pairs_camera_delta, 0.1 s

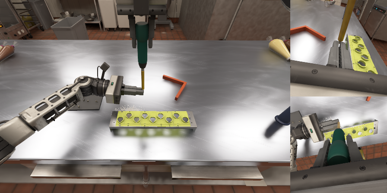R -8 -152 363, 0 70 71, 100 0 0, 34. L -17 -20 494, 99 9 8, -1 71 -71, 2. Base. Head 0 45. Camera 434, 0 -71 -71

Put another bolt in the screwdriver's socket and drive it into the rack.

R: position x=+0 y=+3 z=+3 rotation rx=+0.1 ry=-0.1 rz=+0.1 grip=-9 | L: position x=+0 y=+0 z=+0 grip=+2 | base forward=+0 left=+0 turn_left=+0.0
